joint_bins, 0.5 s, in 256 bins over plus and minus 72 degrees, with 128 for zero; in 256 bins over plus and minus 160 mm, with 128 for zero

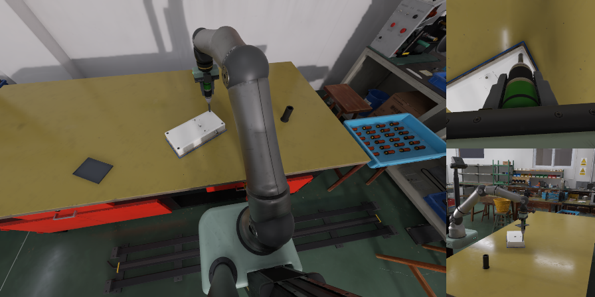R joints -8 39 3 67 -2 74 6, 656 110 179, 0 0 -100, 10 -100 0, 37. Torso joints 404. Base. Camera 2 139 643, 55 -9 -83, -16 -99 0

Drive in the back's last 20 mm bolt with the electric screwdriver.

128 128 128 128 128 127 128 2 128 128 128 128
